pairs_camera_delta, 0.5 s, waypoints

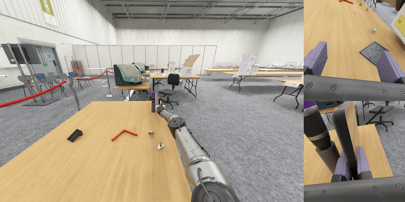R 76 43 1071, -9 -32 94, 100 -3 8, 13. L -272 507 -195, 17 -28 95, 98 0 -18, 94. Base. Head -80 22. Camera 1292, 0 -93 -37

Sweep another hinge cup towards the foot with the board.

R: position x=-7 y=+0 z=-8 rotation rx=+0.1 ry=-1.6 rz=-0.7 grip=-13 | L: position x=+0 y=+0 z=+0 | base forward=+0 left=+0 turn_left=+0.0 | head pan=+0.0 tilt=+0.1
